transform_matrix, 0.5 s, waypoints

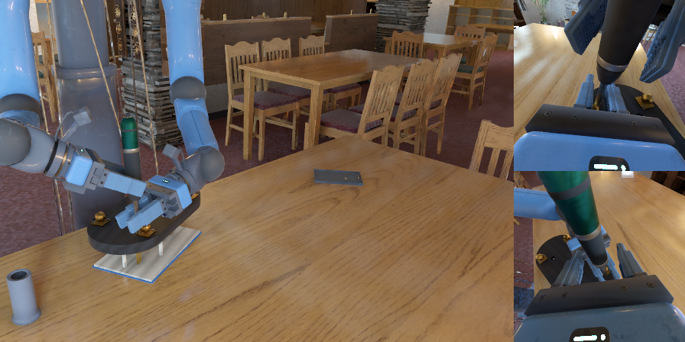R 512 -114 212, 16 87 -46, 99 -14 8, 62. L 524 -133 138, 26 -93 -25, -96 -25 -8, 23. Base. Camera 1291 -403 573, -74 55 -38, 58 81 3
right matrix: 0.000 0.987 0.161 0.512 0.471 -0.142 0.871 -0.114 0.882 0.076 -0.464 0.212; gripper: 0.062
left matrix: -0.010 -0.964 0.265 0.524 -0.263 -0.253 -0.931 -0.133 0.965 -0.079 -0.252 0.138; gripper: 0.023
base: 0.000 0.000 0.000

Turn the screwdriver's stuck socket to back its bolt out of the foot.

right matrix: -0.001 0.987 0.161 0.511 0.471 -0.141 0.871 -0.114 0.882 0.076 -0.465 0.212
left matrix: -0.144 -0.976 -0.161 0.514 -0.261 0.195 -0.945 -0.133 0.954 -0.094 -0.283 0.139
